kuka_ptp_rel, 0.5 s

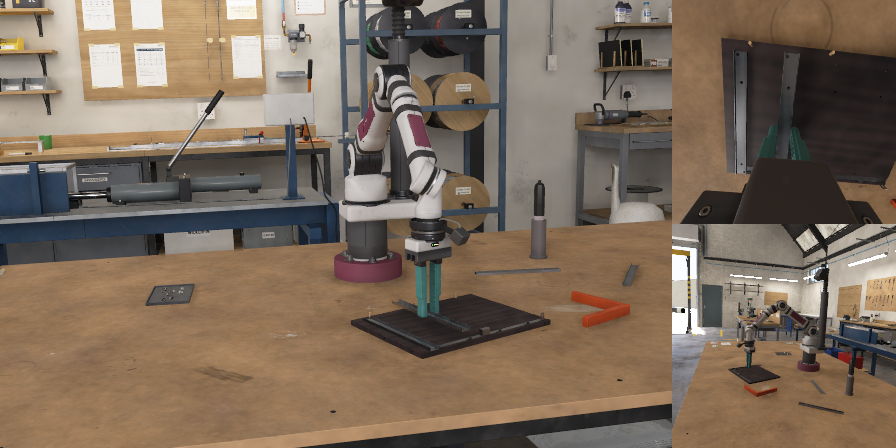R joints -2 48 88 -14 52 147, 457 13 44, 0 0 -100, -36 93 0, 17. Camera 1698 -378 447, -97 17 -18, 18 98 -3

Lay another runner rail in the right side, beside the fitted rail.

PTP_REL {A1 -0.12, A2 1.27, A3 0.17, A4 0.68, A5 -1.84, A6 0.80}
GRIP(0.2)
